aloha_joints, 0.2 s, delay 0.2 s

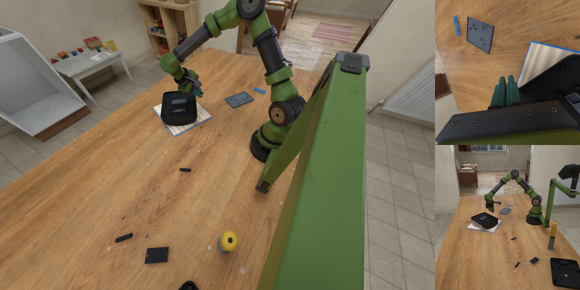R joints 29 42 48 98 154 -102 -109, 404 -69 101, -16 -53 -83, -5 85 -53, 6. Camera 16 436 537, 29 -51 -81, -87 -49 0
[0.501, 0.731, 0.840, 1.717, 2.689, -1.772, -1.894, 0.06]

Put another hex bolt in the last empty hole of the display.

[0.463, 0.725, 0.835, 1.646, 2.700, -1.647, -1.730, 0.00]
